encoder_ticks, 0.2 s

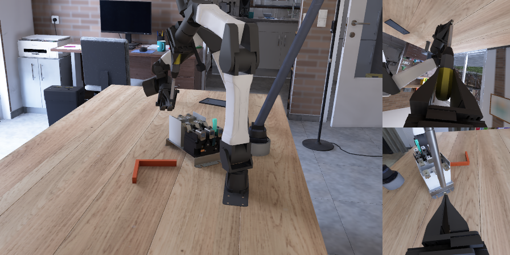R joints 5 24 106 71 29 61, 333 -106 886, -25 86 -45, 94 32 8, 1. L joints 55 3 74 52 89 1, 300 -46 1060, 44 -65 -62, 82 58 -2, 30. Camera 65 1336 1302, 12 -94 -33, -99 -14 3
2110,2324,3254,2851,2377,2742,1,2672,2078,2885,2639,3064,2062,30

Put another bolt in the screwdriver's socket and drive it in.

2112,2309,3254,2859,2368,2752,0,2672,2078,2885,2639,3064,2062,20
